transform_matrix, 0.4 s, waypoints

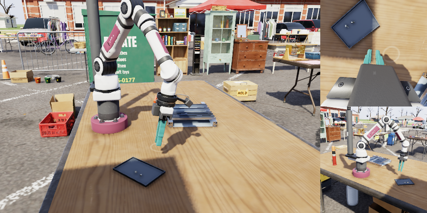R 178 -326 69, -18 1 -98, -1 100 2, 12. Camera 49 -1078 455, 17 93 -32, 98 -18 0
matrix: -0.984 -0.006 -0.180 0.178 -0.009 1.000 0.014 -0.326 0.180 0.016 -0.983 0.069; gripper: 0.012

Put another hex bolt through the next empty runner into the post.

matrix: -0.868 0.465 -0.173 0.143 0.455 0.885 0.096 -0.362 0.197 0.004 -0.980 0.061
